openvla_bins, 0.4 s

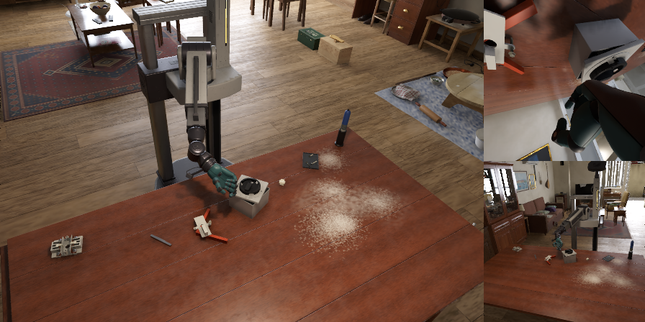R -50 131 1345, 32 58 -75, 70 38 60, 7, tips 18 29 104, 18 66 105, 6 36 86, -8 32 78, -18 32 70. Base. Camera 1919, 3 -75 -66

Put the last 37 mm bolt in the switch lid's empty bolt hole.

160 106 122 95 80 136 20 128 128 128 128 128 128 128 128 128 128 128 128 128 128 128 128 128 128
